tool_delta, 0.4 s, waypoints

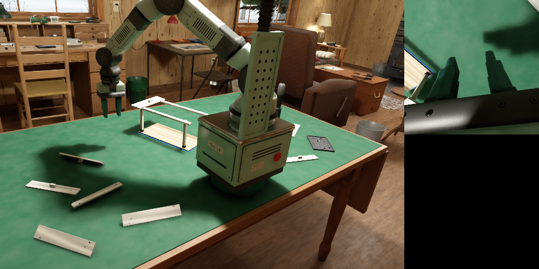R -318 479 1160, 0 100 0, -86 0 -52, 42. Camera 1392, 3 42 90, 100 -8 0

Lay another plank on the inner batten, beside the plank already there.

R547587534499500441500
